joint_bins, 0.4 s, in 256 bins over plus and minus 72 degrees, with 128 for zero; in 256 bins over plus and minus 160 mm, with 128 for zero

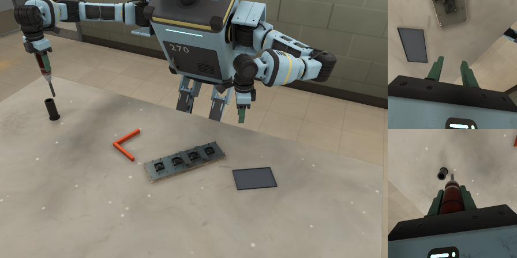R joints 128 62 -82 83 -87 107 -144, 530 -451 280, 0 0 -100, 25 97 0, 36. L joints 98 72 -64 127 -91 100 -15, 393 337 173, -1 2 -100, -93 -36 0, 40. Torso joints 391. Base. Camera 1359 572 921, -70 -31 -64, -40 92 0

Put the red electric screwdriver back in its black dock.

128 128 128 128 128 128 128 62 128 128 128 128 128 128 128 93 128 128 99 128
